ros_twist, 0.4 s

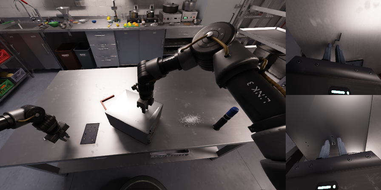R 522 -17 957, 0 0 -100, 88 -47 0, 25. L 414 504 788, 0 -1 -100, 94 -34 0, 14. Base. Camera 130 0 1505, 68 0 -73, -1 -100 0

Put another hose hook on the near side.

right_twist: {linear: {x: -0.001, y: 0.002, z: 0.044}, angular: {x: 0.00, y: 0.00, z: 0.00}}
right_gripper: {position: 0.025}
left_twist: {linear: {x: 0.001, y: 0.001, z: -0.027}, angular: {x: 0.02, y: 0.01, z: 0.00}}
left_gripper: {position: 0.000}
cmd_vel: {linear: {x: 0.000, y: 0.000}, angular: {z: 0.000}}
